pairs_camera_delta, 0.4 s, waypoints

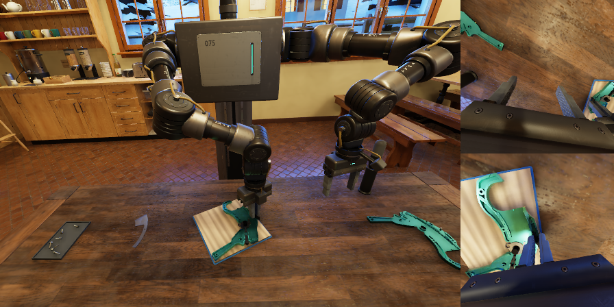R 85 209 725, 5 87 49, 86 -29 42, 10. L 342 110 648, 5 87 49, -96 17 -20, 80. Base. Camera 572, -5 -87 -49

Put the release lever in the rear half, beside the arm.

R: position x=-1 y=+3 z=+0 grip=-2 | L: position x=+0 y=+0 z=+0 rotation rx=+0.1 ry=+0.0 rz=+0.0 | base forward=+0 left=+0 turn_left=+0.0
